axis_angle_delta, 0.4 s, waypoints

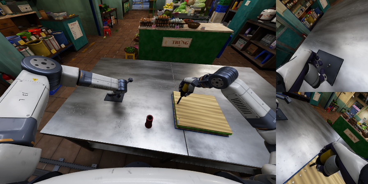R 513 -284 173, 0 6 -100, 97 26 1, 27, tips 15 24 124, 25 65 125, 5 66 125, -10 43 56, -22 42 51. L 593 172 27, 0 1 -100, -63 -78 -1, 3, tips 17 -34 106, 18 -60 108, 6 -44 74, -10 -40 66, -22 -39 60. Base. Head 0 48. Camera 129 0 600, 67 0 -74, 0 -100 0

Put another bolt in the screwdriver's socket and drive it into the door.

right position: 0.0 0.0 0.0; rotation: 0.13 0.99 -0.03 0.4; gripper: 1.2; thumb: 0.3 2.9 -1.0; index: -0.2 -1.2 -0.4; middle: 0.1 -1.3 -0.5; ring: 0.0 0.0 0.0; little: 0.1 -0.1 0.1
left gripper: 0.3; thumb: 0.0 0.0 0.0; index: 0.0 0.0 0.0; middle: 0.0 0.0 -0.1; ring: 0.0 0.0 0.0; little: 0.0 0.0 -0.1
base: 0.0 0.0 0.0
head: -0.5 0.3
